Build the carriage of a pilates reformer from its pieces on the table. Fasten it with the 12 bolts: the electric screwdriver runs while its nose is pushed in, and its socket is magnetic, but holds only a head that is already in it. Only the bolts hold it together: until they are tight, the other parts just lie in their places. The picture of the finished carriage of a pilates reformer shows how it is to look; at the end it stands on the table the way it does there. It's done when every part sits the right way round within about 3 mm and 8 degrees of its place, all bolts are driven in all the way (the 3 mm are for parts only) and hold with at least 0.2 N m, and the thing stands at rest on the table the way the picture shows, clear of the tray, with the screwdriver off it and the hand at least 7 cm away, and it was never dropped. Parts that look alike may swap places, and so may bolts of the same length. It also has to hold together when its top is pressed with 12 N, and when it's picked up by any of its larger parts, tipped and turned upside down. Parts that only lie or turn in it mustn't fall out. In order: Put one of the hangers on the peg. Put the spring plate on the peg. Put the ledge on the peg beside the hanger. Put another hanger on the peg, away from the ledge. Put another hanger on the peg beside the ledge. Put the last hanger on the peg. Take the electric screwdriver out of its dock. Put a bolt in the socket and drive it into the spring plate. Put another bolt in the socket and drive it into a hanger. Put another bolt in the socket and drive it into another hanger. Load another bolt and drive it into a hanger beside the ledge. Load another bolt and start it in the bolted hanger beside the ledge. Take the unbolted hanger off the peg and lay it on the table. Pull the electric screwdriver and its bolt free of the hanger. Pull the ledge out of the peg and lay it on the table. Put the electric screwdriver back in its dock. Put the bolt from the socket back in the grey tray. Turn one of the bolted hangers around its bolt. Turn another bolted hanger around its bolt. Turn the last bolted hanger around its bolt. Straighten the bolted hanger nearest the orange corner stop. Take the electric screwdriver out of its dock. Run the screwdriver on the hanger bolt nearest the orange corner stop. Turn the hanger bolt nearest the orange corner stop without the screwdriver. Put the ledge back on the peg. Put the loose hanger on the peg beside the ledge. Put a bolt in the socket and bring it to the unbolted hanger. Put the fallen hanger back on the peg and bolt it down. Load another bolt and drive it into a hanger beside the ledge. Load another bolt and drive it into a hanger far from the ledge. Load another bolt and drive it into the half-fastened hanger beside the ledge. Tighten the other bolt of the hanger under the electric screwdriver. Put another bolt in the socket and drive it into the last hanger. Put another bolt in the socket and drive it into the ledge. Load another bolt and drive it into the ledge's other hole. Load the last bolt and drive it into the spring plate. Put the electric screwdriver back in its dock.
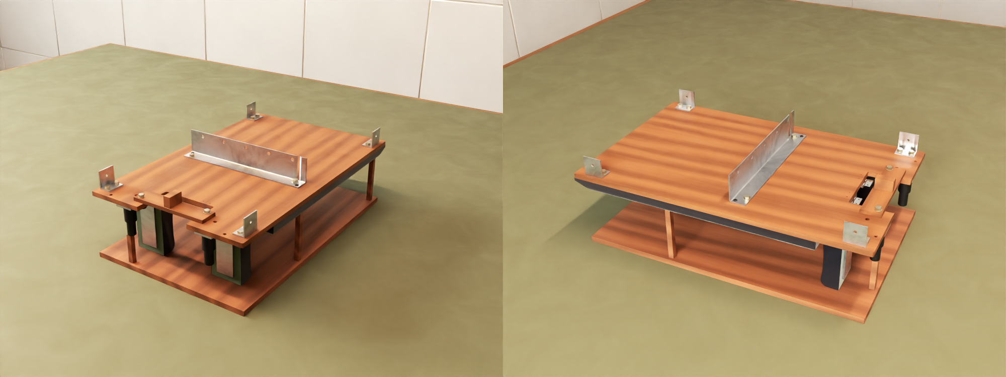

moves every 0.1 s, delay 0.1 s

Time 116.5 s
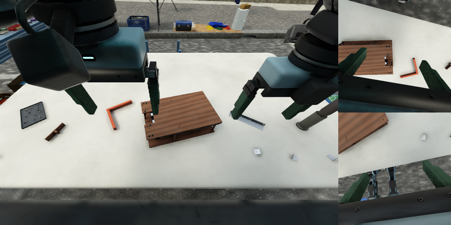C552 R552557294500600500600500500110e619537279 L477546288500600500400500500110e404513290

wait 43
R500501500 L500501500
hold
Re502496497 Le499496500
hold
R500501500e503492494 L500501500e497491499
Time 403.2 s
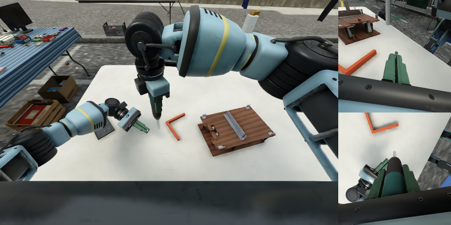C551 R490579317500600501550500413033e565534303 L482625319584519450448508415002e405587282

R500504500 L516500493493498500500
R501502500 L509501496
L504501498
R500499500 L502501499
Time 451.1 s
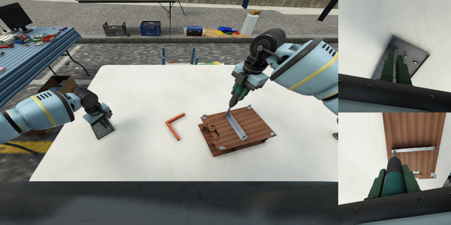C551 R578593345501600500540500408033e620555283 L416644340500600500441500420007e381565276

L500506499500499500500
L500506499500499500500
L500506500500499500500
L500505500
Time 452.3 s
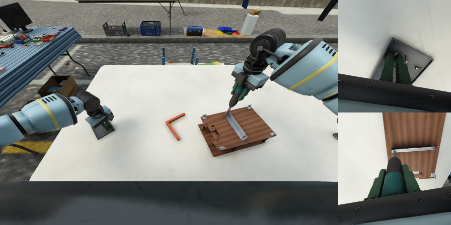C551 R578593345501600500540500408033e620555283 L416649340500600500442500419007e382567276

L500502500
hold
L500500500
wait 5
L500500500500500500497
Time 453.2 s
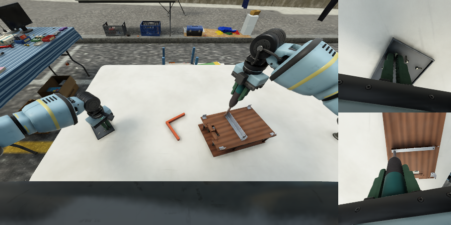C551 R578593345501600500540500408033e620555283 L416649340500600500442500419007e382567276

hold
hold
hold
hold
L500500500500500500497
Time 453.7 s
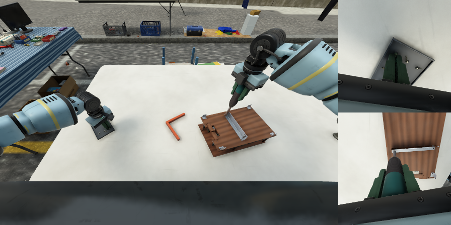C551 R578593345501600500540500408033e620555283 L416649340500600500442500419002e382567276

hold
hold
L500500500500500500505
hold
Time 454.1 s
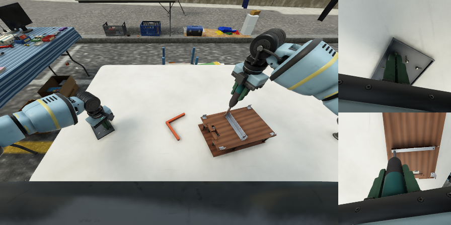C551 R578593345501600500540500408033e620555283 L416649340500600500442500419002e382567276

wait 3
R500497500 L499498500
R500494500 L499494500
R500490500e501490501 L503488499500500499500
R500486500 L512482496498500496500
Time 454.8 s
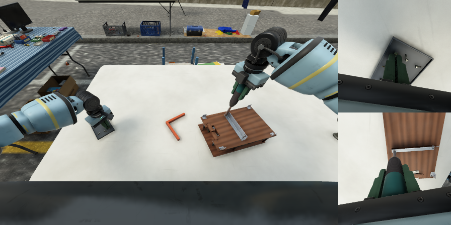C551 R578591345502600500540500408033e620553283 L418645339501600499442500419002e381566276

R500484500e501487501 L523479493495499491500
R498486499 L535483489491499485500
R494488498e500487501 L544488486488499480500
R484489495 L547490485485498477500
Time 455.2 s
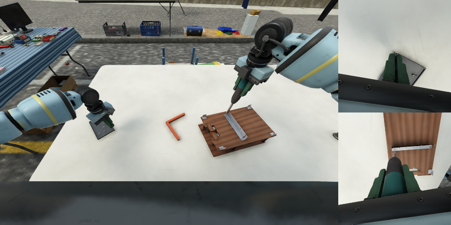C551 R577585344501600500540500408033e620548283 L433639334525596485443502418002e382567277

R472488491500499500500e493487507 L547489486484498475500
R460492487e489486510 L545489486484498474500
R454493485500499500500 L545488486484498473500
R450494484500498500500 L545488486484498473500
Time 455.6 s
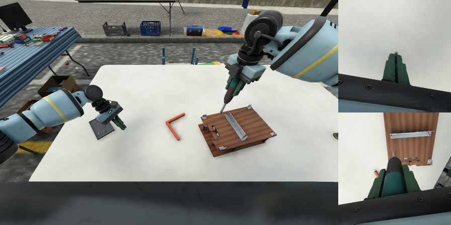C551 R559582339502600500542500409033e615543287 L453633328558573465447503415002e388573279

R449495484500498501500 L545488487483499473500
R449496484500498501500e475488515 L545486487483499474500e524521505
R449495484500498501500 L545486487484499475500
R450494483500498500500e470489514 L545487487486499477500
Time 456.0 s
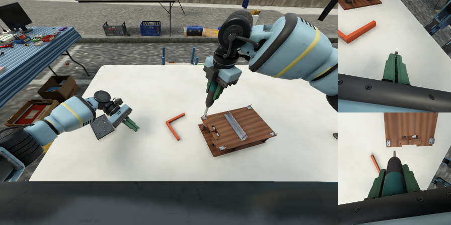C551 R537580332501600501544500410033e604540294 L472627322580536453449502414002e398583280

R450495482500498500500 L543490486487500481500
R450494483500498501500 L537492487491500486500
R449495483500498501500 L528497489494499492500
R449495483500498500500 L517499492498499496500
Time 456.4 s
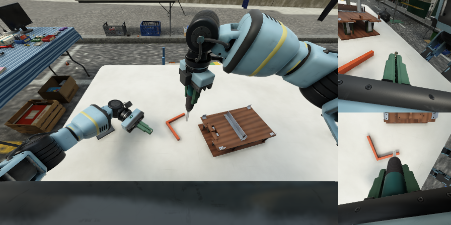C551 R518579326500600500547500412033e589538300 L486625318585516450449500414002e407591280

R450495483500498500500 L509500495500500499500
R451495484500498500500 L504501498
R455497486
R463500488500499501500
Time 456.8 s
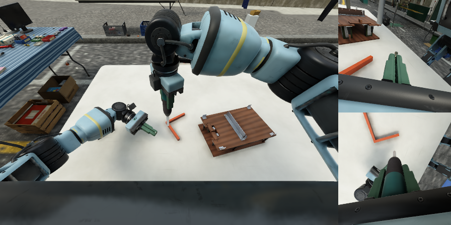C551 R497578319501600500549500413033e571536303 L488626317585515450449501414002e408592280

R474503491 L500500499
R486505495
R495506499
R499504500
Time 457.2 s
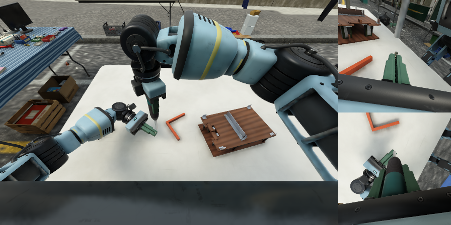C551 R490580317500600500549500413033e564538304 L489626316585515450449501414002e407592279

R500502500
hold
hold
hold
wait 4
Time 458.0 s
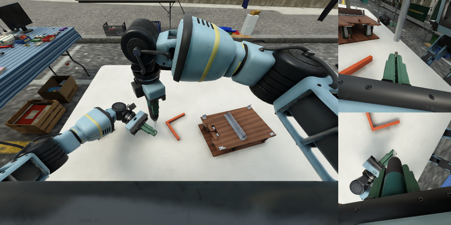C551 R490581317500600500549500413033e564538304 L488626316585515450449500414002e407592279

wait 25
R499500500
R497501499
R496504498
R496508498
R498510498
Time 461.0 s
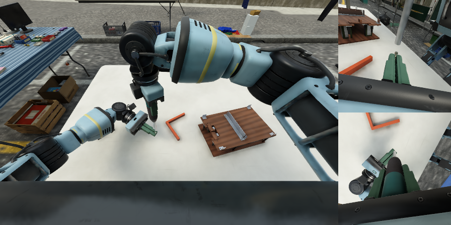C551 R488583317500600500549500413033e563539304 L488626316585515450449501414002e407592279

R499507499
R500503500 L500499500
R500501501
R500501500
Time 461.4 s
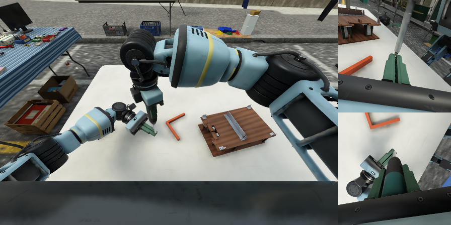C551 R488586317500600500549500413033e563540304 L488625316585515450449501414002e407592279

R500501500
R500502500
R500504500
R500506500
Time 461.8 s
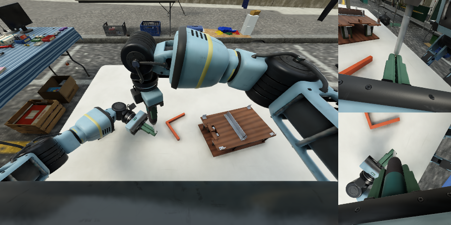C551 R488587317500600500549500413033e563541304 L488626316585516450449500414002e407592279

R500507500
R500507500
hold
L501497500499500498500
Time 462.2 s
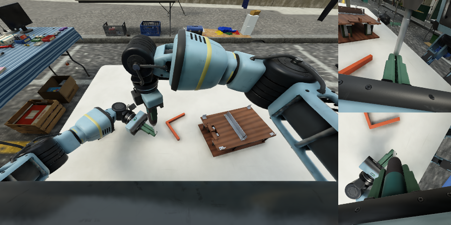C551 R488588317500600500549500413033e563542304 L488626316585516450449500414002e407592279

L501497500498500496500
L501497500497500494505
L501498500496500493500
L502497499495500492500
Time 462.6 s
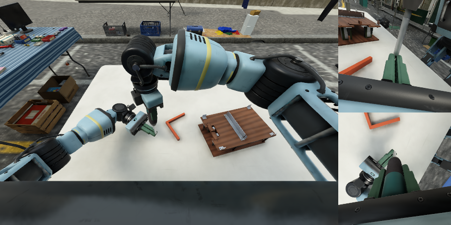C551 R488588317500600500549500413033e563542304 L488626316586507449449500414003e410594279

L502497499496500492500
R500501500 L501498499497500494500
R500498500
R501497500
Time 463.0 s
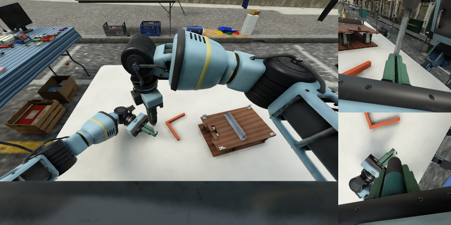C551 R488587317500600500549500413033e563541304 L489625316586500449449501414002e413596279

hold
hold
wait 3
L500499500
hold
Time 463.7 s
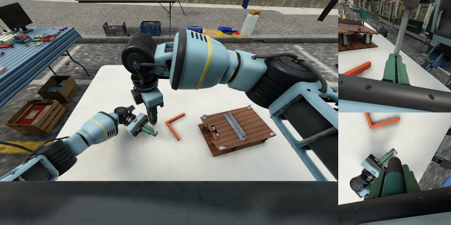C551 R488587317500600500549501413033e563541304 L489625316586500449449501414002e413596279

hold
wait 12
L500499500500500499514
L500500500500500500507
hold
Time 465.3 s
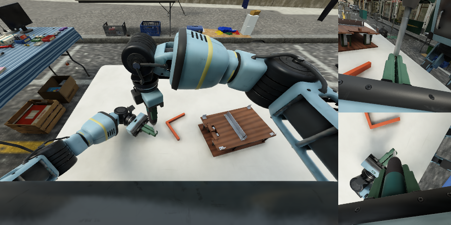C551 R488587317500600500549500413033e563541304 L489625316586500449449501414015e413596279

L500501500500500500496
L500501499500500500497
R500496500 L497500501500500500497
R500491500 L493500503
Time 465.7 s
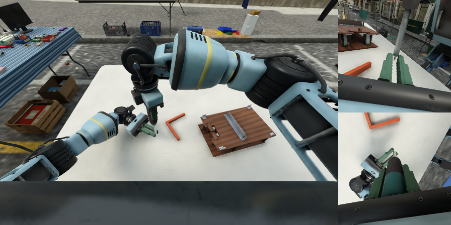C551 R488587317500600500549500413033e563541304 L489625316586499449449501414010e413596279

R505484501 L485501508500500502500
R512478504 L477502511501500505500
R524480509 L468504513503499511500e483484506
R538488513 L460506513505499518500
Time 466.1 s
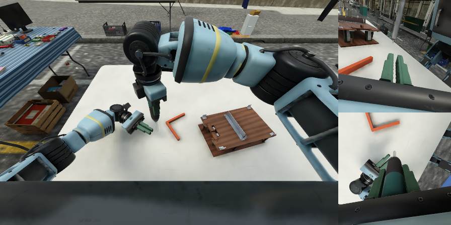C551 R493580318500600500549500413033e568538304 L479626321586507450450498414007e410592281

R547495515 L456507513507499523500
R551498517 L457508512508499526500
R552500517 L457508511508498528500
R551500517e542499490 L457508511509496529500
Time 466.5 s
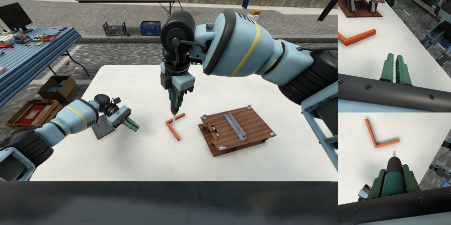C551 R515579325500600500549501413033e586539301 L461629326577544454454490412007e397581281

R551500517 L456508512510496530500e472471496
R551499518 L456508512510495530500
R550498518 L456505513511494529500
R551500518 L456507512511494529500
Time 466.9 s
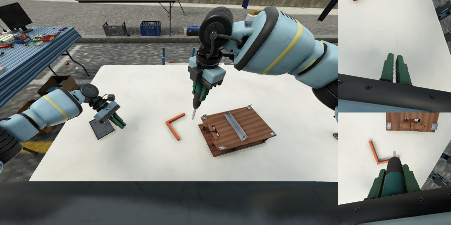C551 R537579332500600500549500413033e602538295 L442632331553579469467486407007e386570278

R551499518 L454505513512494528500
R551499518 L453504514512494527500
R550500517 L453504513512494525500e488484494
R550500517 L452505514512494522500
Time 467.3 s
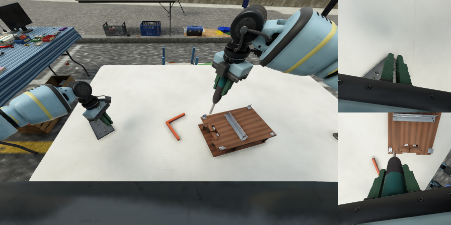C551 R559579340500600500549500413033e614539288 L422634337519598489480493402007e380562275

R550500518 L458510512509495517500
R550499518 L470516508506497512500
R551500518 L482517504503498507500
R550500517 L493513501
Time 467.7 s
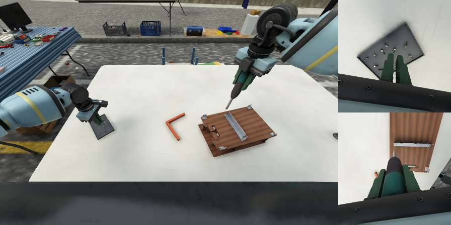C551 R581579347500600500549500413033e620540283 L408640341500600499486499401007e378562274

R550500517 L499507500
R550500517e504495495 L500504500
R549499517 L500502500
R549499517
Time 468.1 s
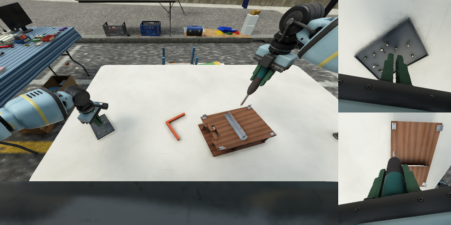C551 R602580355500600500549500413033e622538282 L407642341500600500487500401007e379563274

R543504515
R534506512
R521507507
R509507503
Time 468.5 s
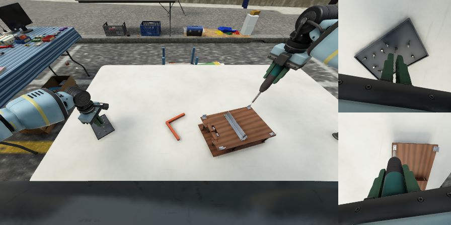C551 R618584360500600500549500413033e620539284 L408643341500600499487499401007e379563274

R501505501
R499503500
hold
hold
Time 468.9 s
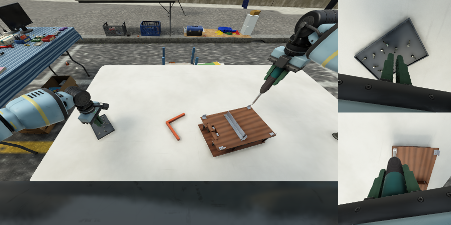C551 R618585360500600500549500413033e620540284 L408643341500600499487499401007e379563274

hold
hold
hold
hold
hold
hold
hold
hold
R500499500
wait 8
R498499499
R497500498
R496501497
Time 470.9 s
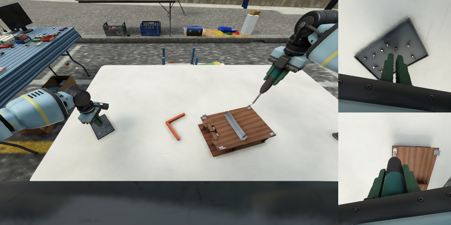C551 R617585360500600500549500413033e620540283 L408643341500600499487499401007e379563274

R495501496
R495500496
R497501497
R499503499
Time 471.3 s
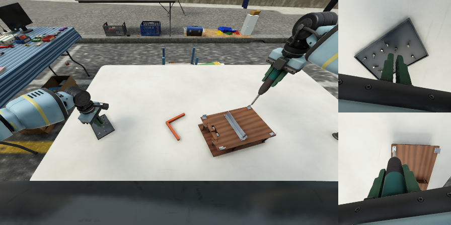C551 R616586358500600500549500413033e622541282 L408643341500600499487499401007e379563274

R499505501
R499505501
R500505500
R500504500
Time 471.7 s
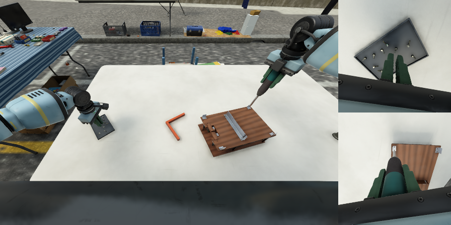C551 R615589359500600500549500413033e622542282 L408643341500600499487499401007e379563274

R500503501
R499502501
R500501500
R500501500
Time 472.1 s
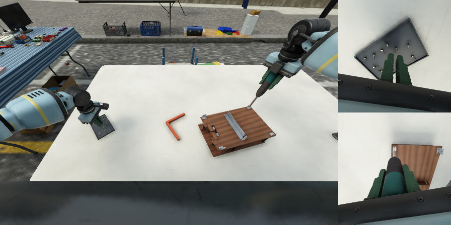C551 R615591359500600500549500413033e621543282 L408643341500600499487499401007e379563274

R500501500
R500501500
R500501500
R500502500
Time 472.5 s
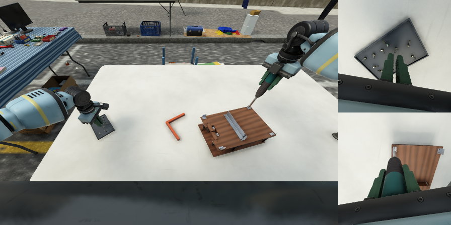C551 R616591359500600500549500413033e621543282 L408643341500600499487499401007e379563274

hold
R500499500
hold
hold
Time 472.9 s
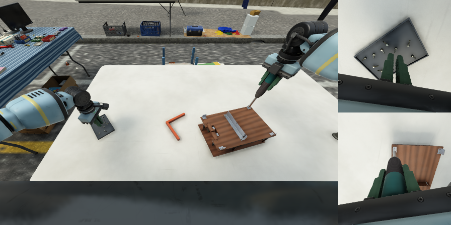C551 R616592359500600500549500413033e621543283 L408643341500600499487499401007e379563275

hold
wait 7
R501499499
hold
R500500499
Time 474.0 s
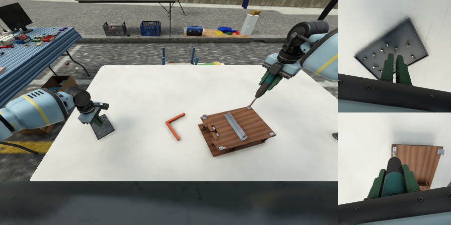C551 R616592359500600500549500413033e622543282 L408643341500600499486499401007e379563274

R499500499
R498500500
hold
hold
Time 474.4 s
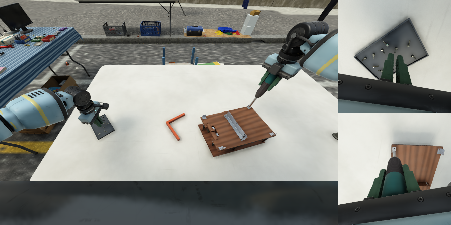C551 R615592359500600500549500413033e621543282 L408643341500600499487499401007e379563274

hold
R500499501
hold
R501499501
hold
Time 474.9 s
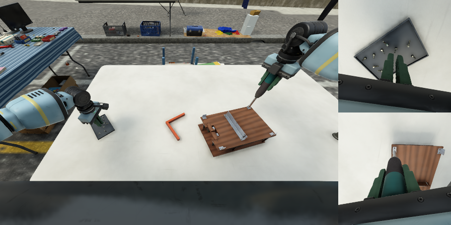C551 R616592359500600500549500413033e621543283 L408643341500600499487499401007e379563274

R501500499
hold
R500499498
hold
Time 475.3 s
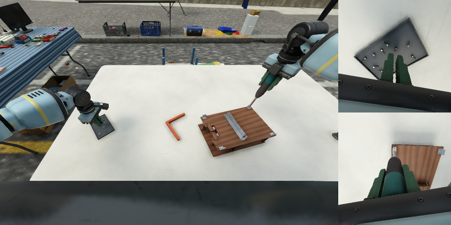C551 R616592359500600500549500413033e622543282 L408643341500600499487499401007e379563274

R499500499
R499500501
hold
R499499501
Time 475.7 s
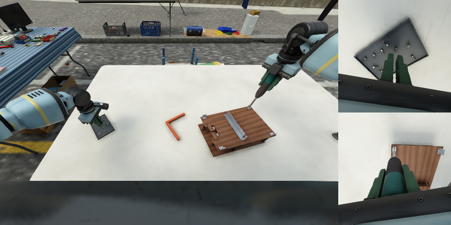C551 R616592359500600500549500413033e621543283 L408643341500600499487499401007e379563274

R499499500
R498499500
hold
R498500500
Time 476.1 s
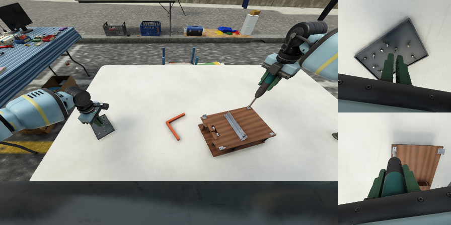C551 R615592359500600500549500413033e621543282 L408643341500600499487499401007e379563274

R498499500
R498499500
hold
hold
